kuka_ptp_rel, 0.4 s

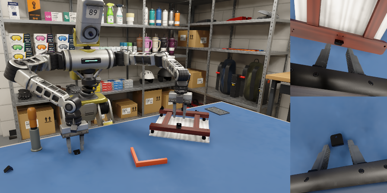R joints 89 37 -117 88 -90 63 50, 475 -200 15, 0 0 -100, 1 -100 0, 43. L joints 94 34 -106 54 101 -79 -26, 585 298 123, 1 -1 -100, 71 71 0, 37. Torso joints 374. Base. Camera 1395 -386 507, -83 49 -26, 51 86 1

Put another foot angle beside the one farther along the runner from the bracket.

R: GRIP(37.1)
